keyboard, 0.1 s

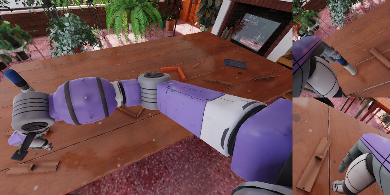R -352 407 137, 0 100 0, -100 0 3, 10, tips 15 29 125, 15 64 126, 7 44 74, -10 40 66. L -376 87 224, 0 100 0, 53 0 -85, 96, tips 15 12 123, 21 -106 124, 4 -106 125, -13 -107 122. Base. Head -32 48. Camera 484, 0 74 67, 100 0 0

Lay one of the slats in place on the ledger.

B 3 8 1.9
